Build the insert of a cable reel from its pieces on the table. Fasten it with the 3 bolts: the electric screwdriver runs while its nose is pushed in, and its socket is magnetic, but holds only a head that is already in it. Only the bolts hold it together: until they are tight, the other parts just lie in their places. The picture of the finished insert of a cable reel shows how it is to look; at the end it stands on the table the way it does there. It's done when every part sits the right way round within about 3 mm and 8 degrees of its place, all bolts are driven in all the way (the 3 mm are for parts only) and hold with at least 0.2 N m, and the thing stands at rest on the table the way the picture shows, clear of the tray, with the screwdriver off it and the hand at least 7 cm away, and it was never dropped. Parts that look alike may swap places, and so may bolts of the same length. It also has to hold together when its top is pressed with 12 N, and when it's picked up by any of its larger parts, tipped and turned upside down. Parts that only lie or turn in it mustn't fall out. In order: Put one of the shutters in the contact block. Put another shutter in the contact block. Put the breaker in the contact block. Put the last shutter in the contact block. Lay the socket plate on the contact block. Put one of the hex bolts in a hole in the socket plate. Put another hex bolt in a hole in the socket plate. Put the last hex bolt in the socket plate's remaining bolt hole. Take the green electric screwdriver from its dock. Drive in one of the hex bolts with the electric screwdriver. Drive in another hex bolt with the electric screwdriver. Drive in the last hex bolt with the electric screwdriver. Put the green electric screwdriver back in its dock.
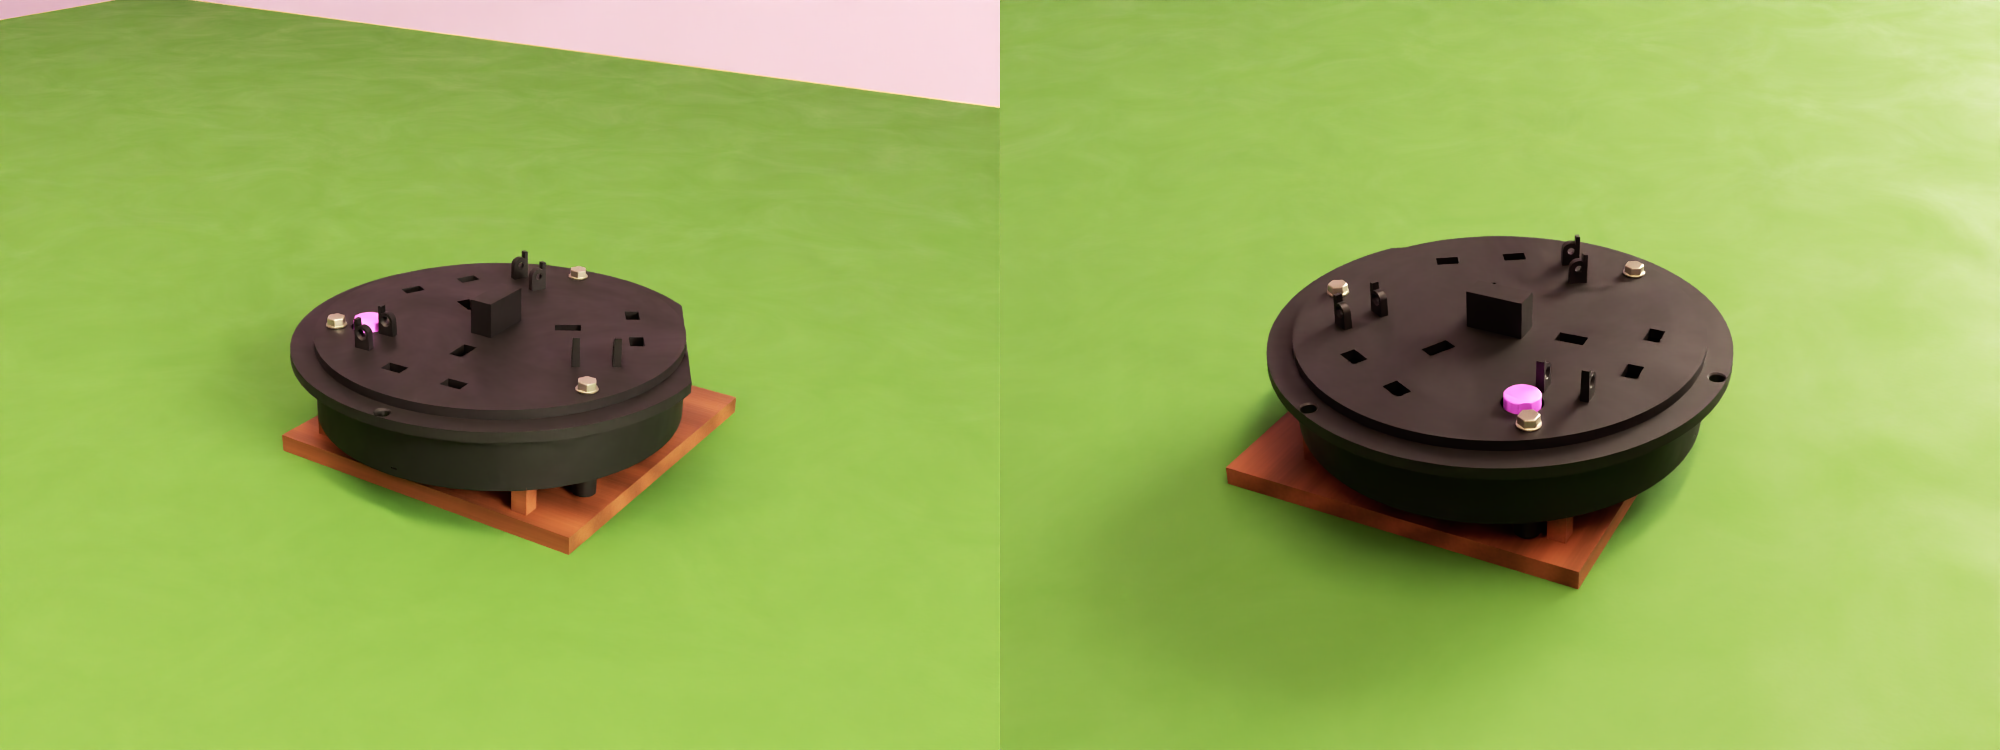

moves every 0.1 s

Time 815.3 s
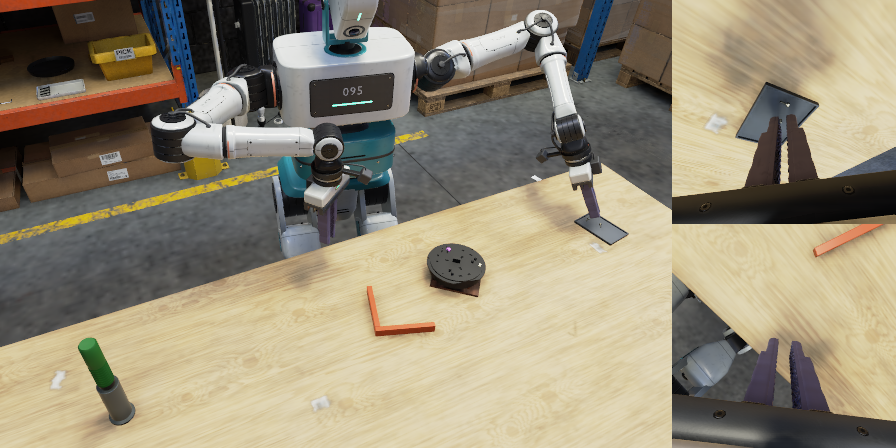C541 R495708477499600503454502411015e421635471 L675725518546587482536500593008e635630596

hold
L500500500
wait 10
L500498500
L500493500
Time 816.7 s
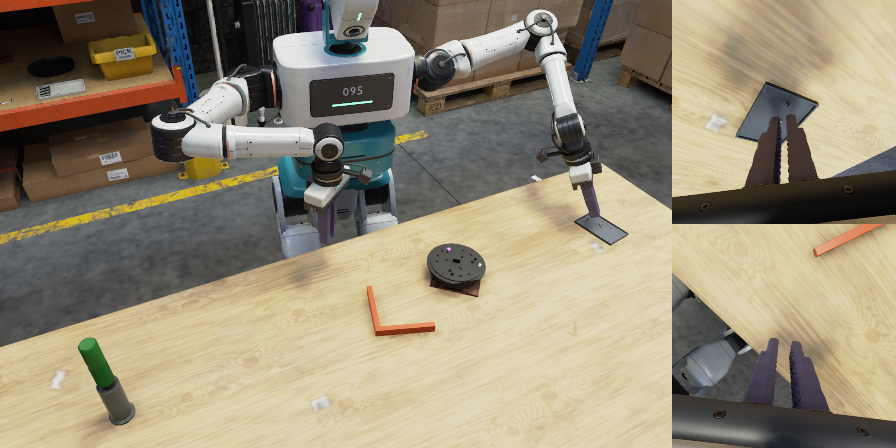C541 R495708477499600503454502411015e421635471 L675725518546587482536500593008e635629596

L499484500
L499473500
L500464500
L500462500e493494510
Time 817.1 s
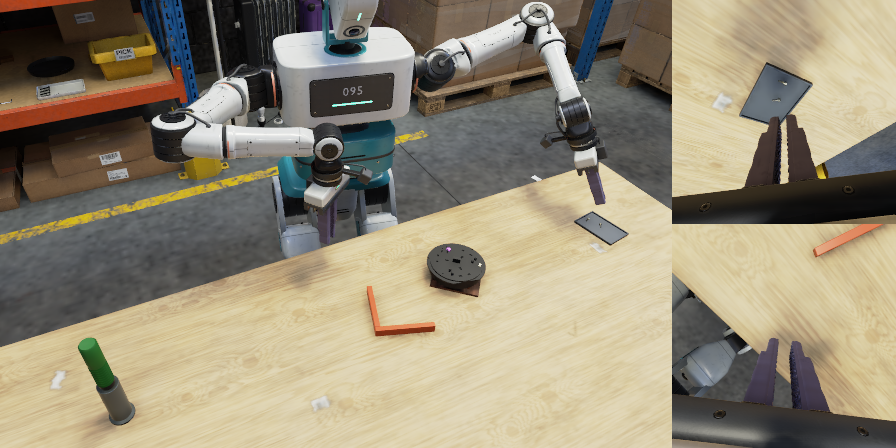C541 R495708477499600503454502411015e421635471 L675712518546587482536500593008e633625599

L500467500
L500477500
L500486500
L501493499
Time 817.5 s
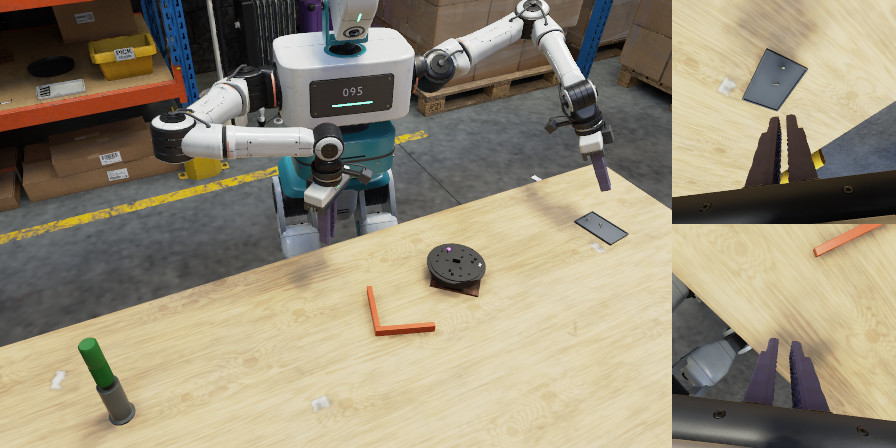C541 R495708477499600503454502411015e421636471 L675703518546587482536500593008e631624602

hold
L500500500
hold
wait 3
L501500501500499500500e501504502
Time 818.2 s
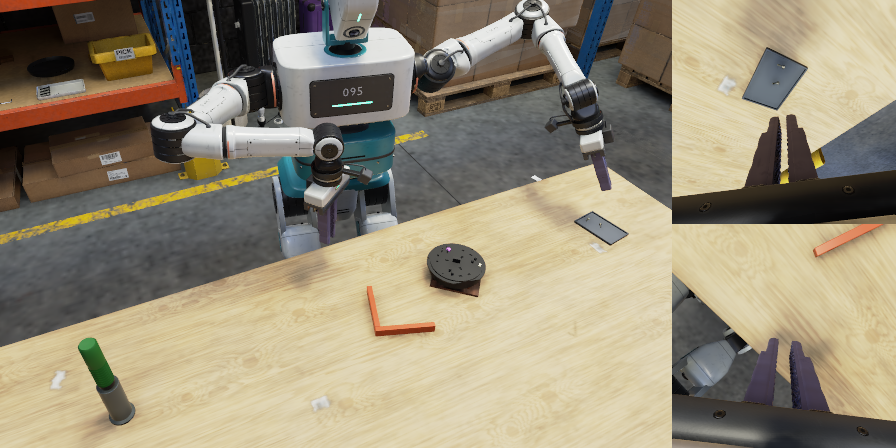C541 R495708477499600503454502411015e421636471 L675703518546587482536500593008e631624602

L502500503e501508504
L502500504e500510505
L501500504e500513506
L501500504500499500500e501515506
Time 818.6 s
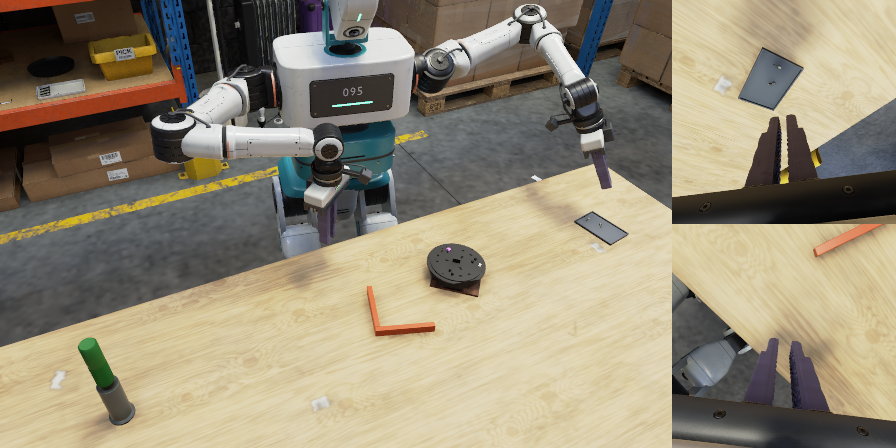C541 R495708477499600503454502411015e421636471 L676702520546587482535501594008e631628604

L501500503e501517505
Le501518504
Le501520503
L499499499e502519502
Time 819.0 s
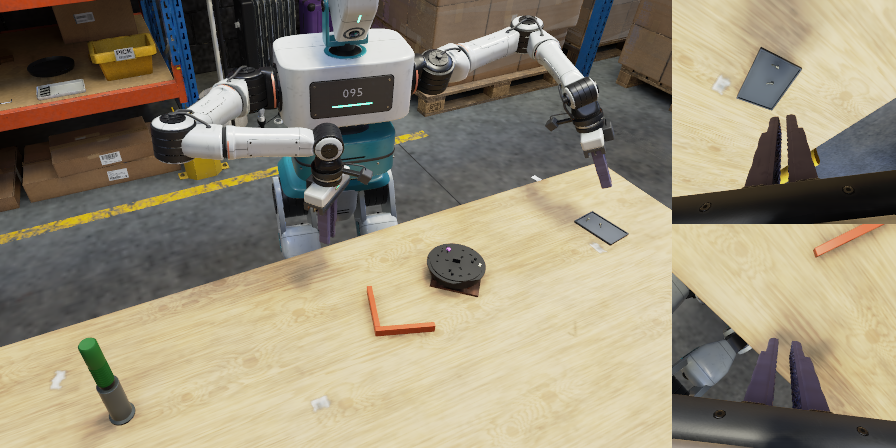C541 R495708477499600503454502411015e421636471 L676702521546587483534501594008e631636606

L498500498500501500500e502518500
L498499497e502515499
L499500497501501500500e502514498
L499498496e502511497
